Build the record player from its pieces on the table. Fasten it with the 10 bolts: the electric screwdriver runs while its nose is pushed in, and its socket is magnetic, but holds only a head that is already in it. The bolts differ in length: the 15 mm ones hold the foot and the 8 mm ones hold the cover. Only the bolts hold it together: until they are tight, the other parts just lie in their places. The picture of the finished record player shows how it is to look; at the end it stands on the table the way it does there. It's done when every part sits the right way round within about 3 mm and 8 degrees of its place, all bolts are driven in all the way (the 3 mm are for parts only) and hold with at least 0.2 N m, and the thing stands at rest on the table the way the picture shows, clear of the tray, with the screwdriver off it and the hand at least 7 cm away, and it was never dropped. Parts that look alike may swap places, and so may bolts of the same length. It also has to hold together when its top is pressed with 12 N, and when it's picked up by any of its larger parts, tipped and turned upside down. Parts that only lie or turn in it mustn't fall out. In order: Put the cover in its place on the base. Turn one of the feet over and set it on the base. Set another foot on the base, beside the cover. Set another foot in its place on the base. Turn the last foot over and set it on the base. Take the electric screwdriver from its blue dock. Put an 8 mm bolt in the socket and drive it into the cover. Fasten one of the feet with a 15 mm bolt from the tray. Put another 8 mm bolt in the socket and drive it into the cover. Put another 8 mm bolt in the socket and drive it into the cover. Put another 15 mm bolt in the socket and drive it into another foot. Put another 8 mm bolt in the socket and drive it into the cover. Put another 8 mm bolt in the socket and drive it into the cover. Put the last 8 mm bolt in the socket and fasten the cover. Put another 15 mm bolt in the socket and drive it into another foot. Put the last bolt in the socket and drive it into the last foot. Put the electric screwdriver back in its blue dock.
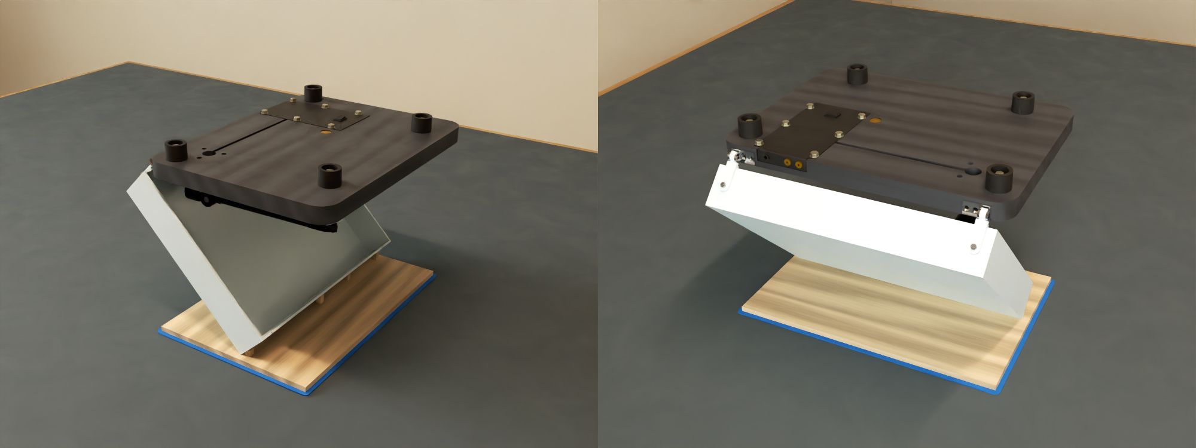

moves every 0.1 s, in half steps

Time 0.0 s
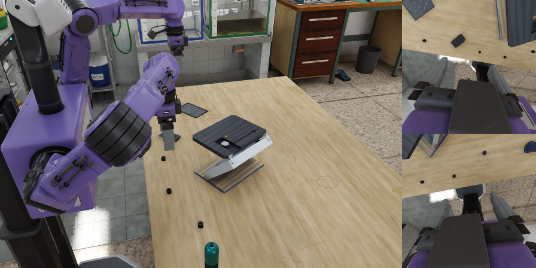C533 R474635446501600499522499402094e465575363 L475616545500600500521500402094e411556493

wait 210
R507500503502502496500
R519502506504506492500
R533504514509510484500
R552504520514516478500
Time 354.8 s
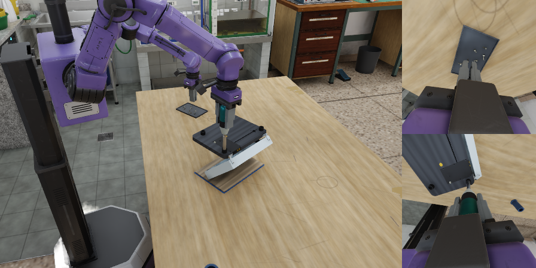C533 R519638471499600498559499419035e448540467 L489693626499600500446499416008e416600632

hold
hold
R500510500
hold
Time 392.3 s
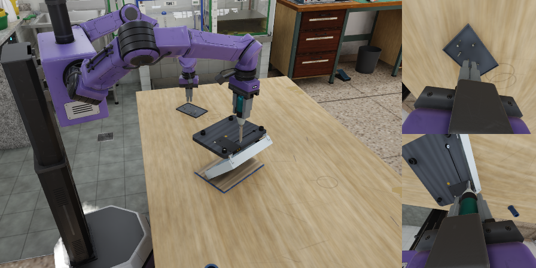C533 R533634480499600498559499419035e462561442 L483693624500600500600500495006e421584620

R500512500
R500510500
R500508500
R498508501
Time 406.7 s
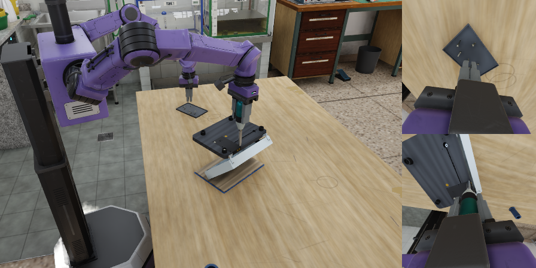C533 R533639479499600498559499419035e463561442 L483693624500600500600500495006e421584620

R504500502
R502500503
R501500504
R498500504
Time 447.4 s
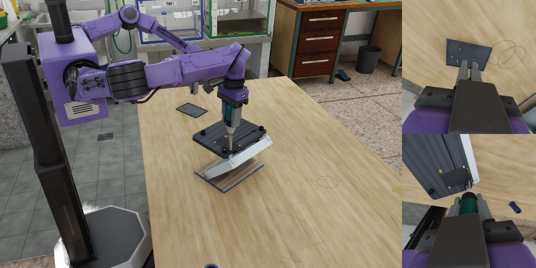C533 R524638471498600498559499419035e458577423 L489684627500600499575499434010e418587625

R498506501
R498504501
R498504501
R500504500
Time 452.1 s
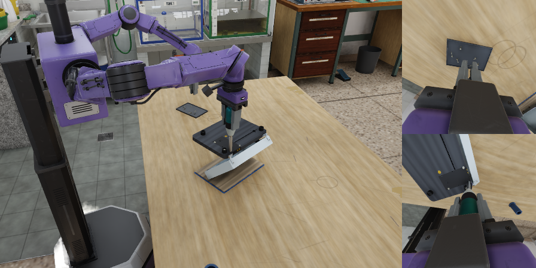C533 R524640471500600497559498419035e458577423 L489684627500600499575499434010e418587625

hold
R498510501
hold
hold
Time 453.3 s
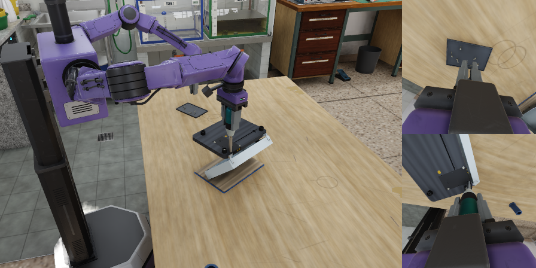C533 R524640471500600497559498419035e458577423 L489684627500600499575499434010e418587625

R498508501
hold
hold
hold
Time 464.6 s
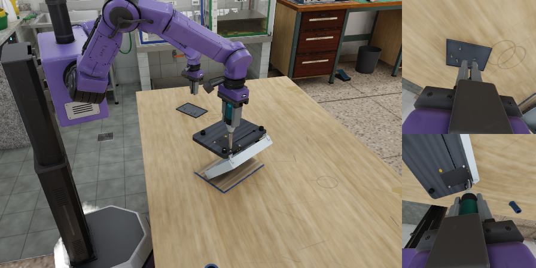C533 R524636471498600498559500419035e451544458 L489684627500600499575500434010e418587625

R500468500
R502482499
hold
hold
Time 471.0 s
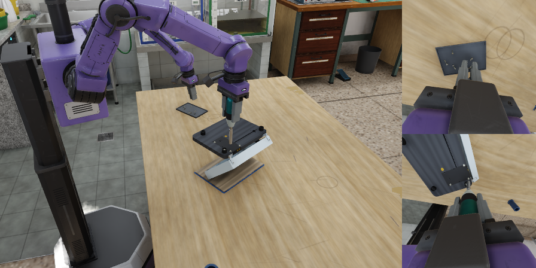C533 R524632471498600498559500419035e450543458 L488690623521598501547491412010e415583628

L496540462521568457500
L493542458522562461500
L487540463516550470500
L489528473513538479500e584476283
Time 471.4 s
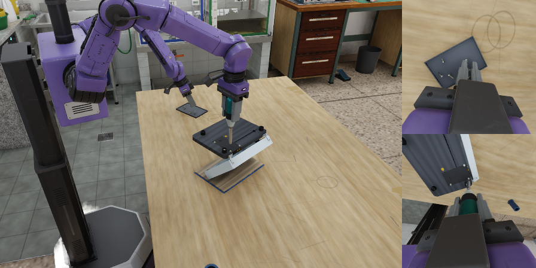C533 R524632471498600498559500419035e450543458 L488697617542591501514495401010e420578618

L495516486510528483500
L504508495510518486500e540516374
L503514498507512488500
L502518499e510518479
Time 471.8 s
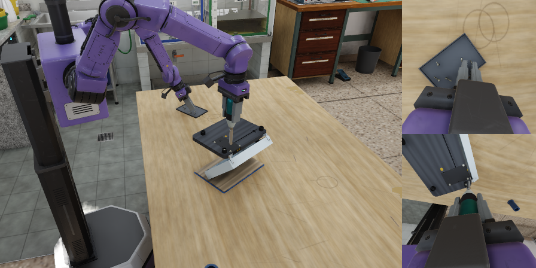C533 R524632471498600498559500419035e450543458 L487700615548588500501499400010e428579594

L500516500
hold
L499504498
hold
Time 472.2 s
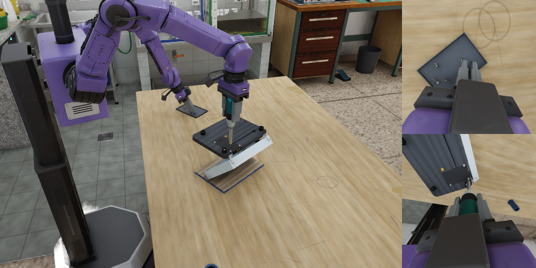C533 R524632471498600498559500419035e450543458 L487702615550587499499500400010e428581594

hold
hold
hold
hold
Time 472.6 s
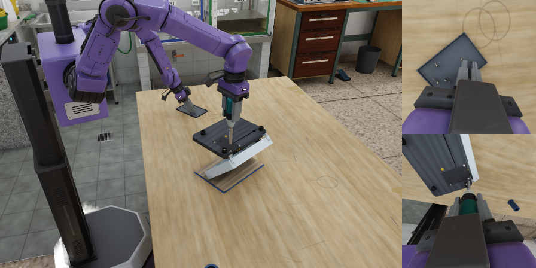C533 R524632471498600498559500419035e450543458 L487702615550587500499500400010e428581594

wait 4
L500500500
hold
hold
hold
L498502501e498500508
L497504499
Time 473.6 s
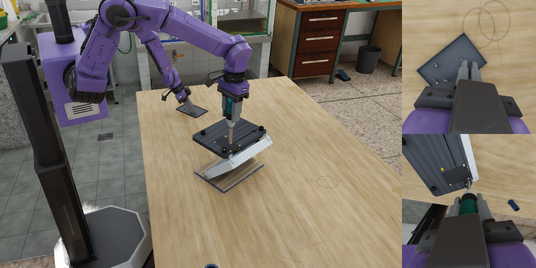C533 R524632471498600498559500419035e450543458 L487702615550587500500500400010e428581594

L496506501e500502514
L494506499
L497506499e498502518
L497508499
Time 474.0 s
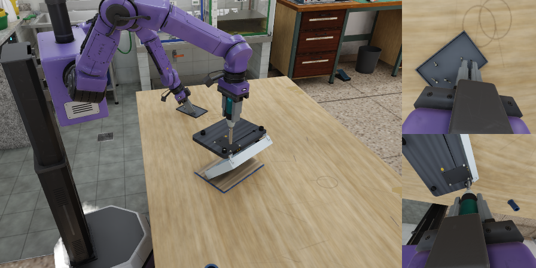C533 R524632471498600498559500419035e450542458 L487704615550587500499500400010e428581596

L500508500e496504519
L498508501
L498506501e498504518
L500506500
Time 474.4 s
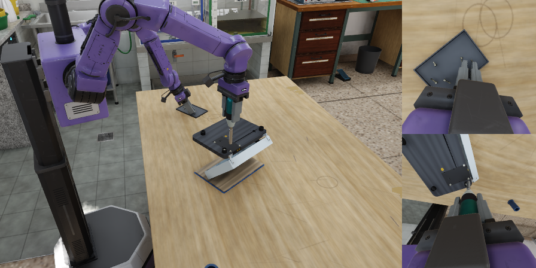C533 R524632471498600498559500419035e450543458 L487705615550587500499500400010e428582598

L500504500
hold
hold
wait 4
L500500500500500500497
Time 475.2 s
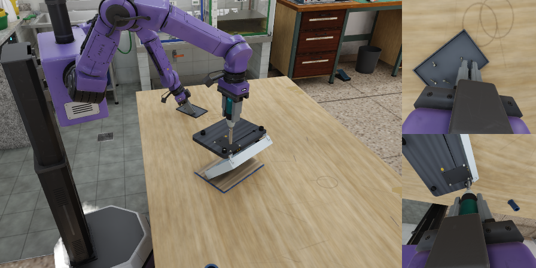C533 R524632471498600498559500419035e450543458 L487705615550587500499500400010e428582599

hold
hold
hold
L498500501
L498500501500500500496
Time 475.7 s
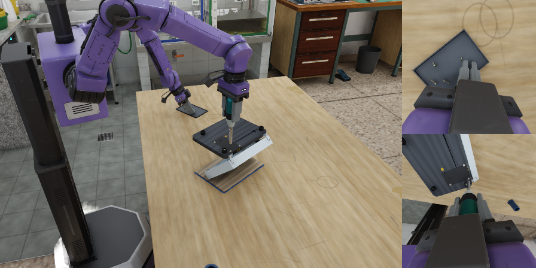C533 R524632471498600498559500419035e450543458 L487705615550587500499500400007e428582599

hold
hold
L498500501500500500508
hold
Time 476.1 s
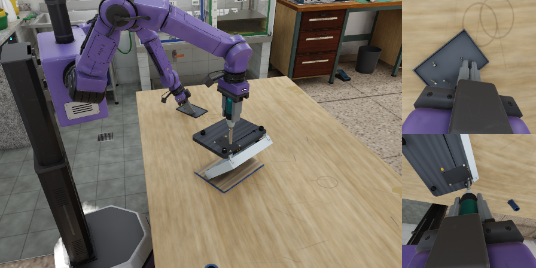C533 R524632471498600498559500419035e450543458 L487705615550587500499500400007e428582599

hold
L500500500
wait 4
L500498500
L499494498
L497488499
L497482499
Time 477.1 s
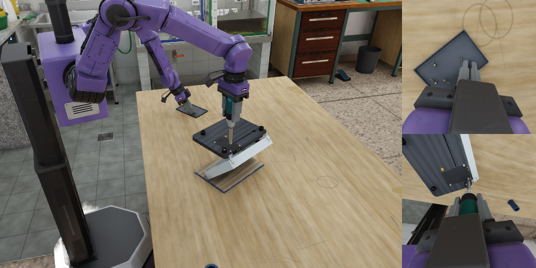C533 R524632471498600498559500419035e450543458 L487704615550587500500500400007e428582599

L499478503
L502476511
L505480518
L507486524
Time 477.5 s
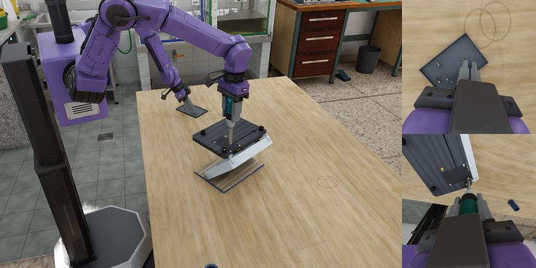C533 R524632471498600498559500419035e450543458 L487701617550587500499500400007e427579601

L507498524
L506506523
L503514515
L503516508
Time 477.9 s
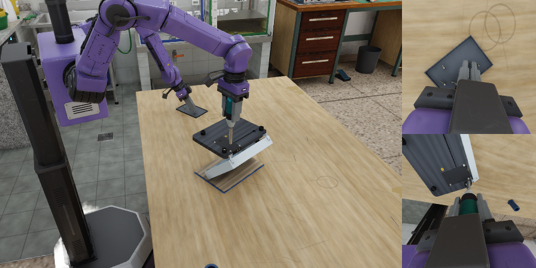C533 R524632471498600498559500419035e450543458 L488702620549587499499500400007e425580606

L502516503
L501512502
L500508500
hold
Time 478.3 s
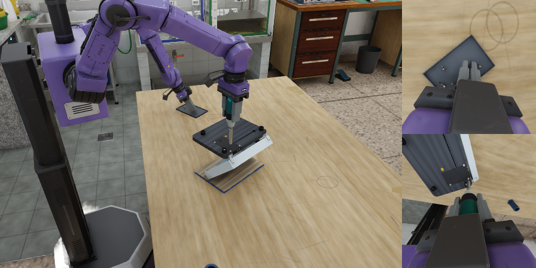C533 R524632471498600498559500419035e450543458 L488704620550587499499500400007e426582607

hold
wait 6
L498502501
L498504501
hold
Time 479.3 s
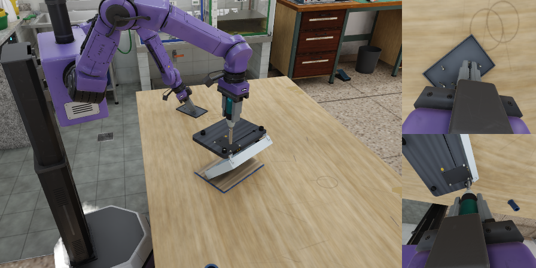C533 R524632471498600498559500419035e450543458 L488704620550587500499500400007e426582606

L500504500
L500504500
hold
hold
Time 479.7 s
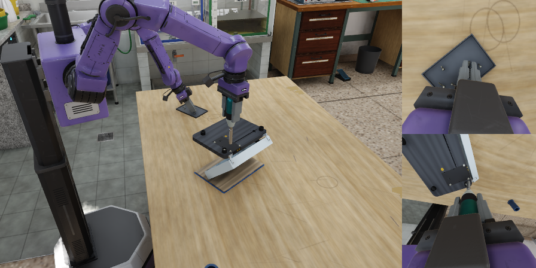C533 R524632471498600498559500419035e450543458 L488705620550587500499500400007e426583606

hold
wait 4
L498500501500500500514
L498500501500500500504
L498500501500500500496
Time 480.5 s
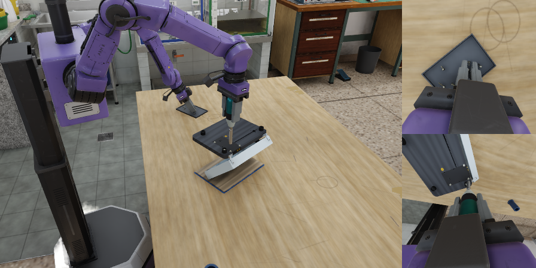C533 R524632471498600498559500419035e450543458 L488705620549587500499500400011e427583606

hold
hold
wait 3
L500500500500500500503
hold
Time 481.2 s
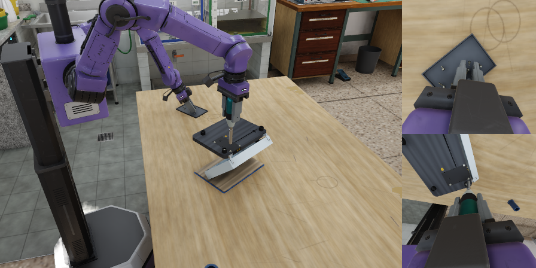C533 R524632471498600498559500419035e450543458 L488705620549587500499500400016e427583606

L500500500500500500496
hold
L500500500500500500497
hold
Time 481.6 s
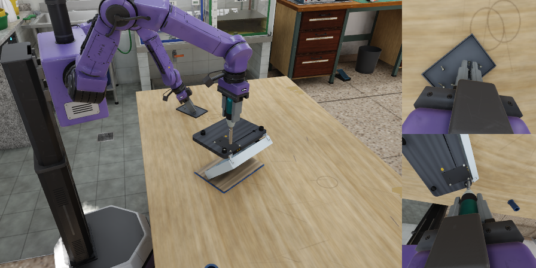C533 R524632471498600498559500419035e450543458 L488705620549587500499500400011e427583606

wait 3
L498498501
L498496501
L498492501
L497484499
L499476498
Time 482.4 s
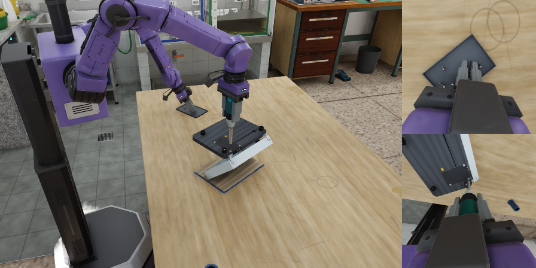C533 R524632471498600498559500419035e450543458 L488704620549587500499500400011e426583607

L500470500
L501468502
L501474502
L501480502
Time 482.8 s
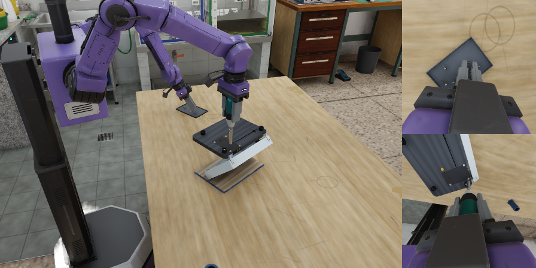C533 R524632471498600498559500419035e450543458 L489700620549587500499500400011e424579608

hold
hold
hold
hold
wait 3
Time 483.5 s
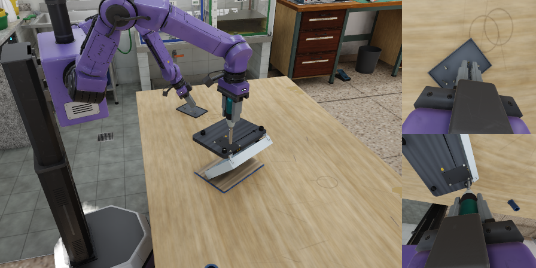C533 R524632471498600498559500419035e450543458 L489699620549587500499500400011e424578609

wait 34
L497498499500500500503
L497498499497494499500
L497498499494488502497
L496498501486472505500
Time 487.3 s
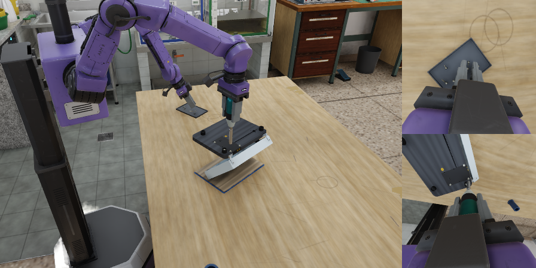C533 R524632471498600498559500419035e450543458 L488699620549587500502499400011e424578609

L496498501477458509500
L494498502469442511500
L494496502466432514500
L491496501464426515500
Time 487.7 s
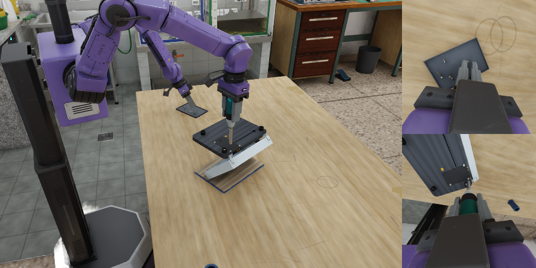C533 R524632471498600498559500419035e450543458 L488698620545589500527487405010e421578615

L490494500462422516503
L492494498464420515503
L491494501465418516497
L491494501468418517500
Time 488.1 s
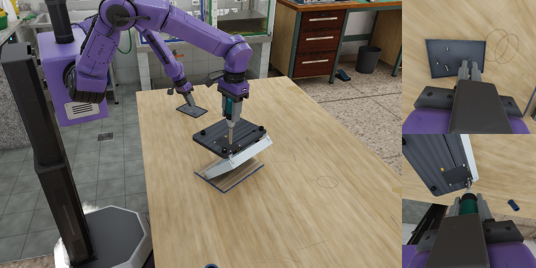C533 R524632471498600498559500419035e450543458 L486698619537593500564474428010e419578618

L491494501470416516500
L493492500472416516500
L493492500474416515500
L493492500475416517500e508498483
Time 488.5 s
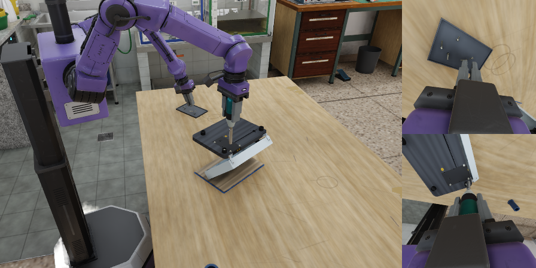C533 R524632471498600498559500419035e450543458 L485696619529596500590473467010e420578616

L493494500477416516503
L493494500479414515503
L494494502481414515497
L493494500484414516500
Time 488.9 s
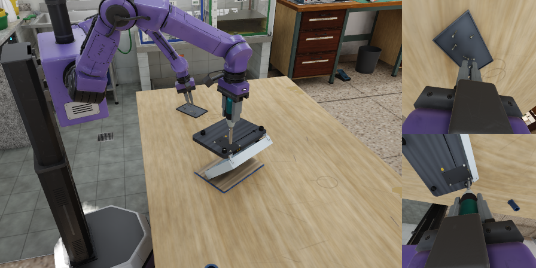C533 R524632471498600498559500419035e450543458 L485695619521598500597479513009e422577613

L493494500484414516500
L491494501487412516500
L492494503489412515500
L492492503491412516500e513506469
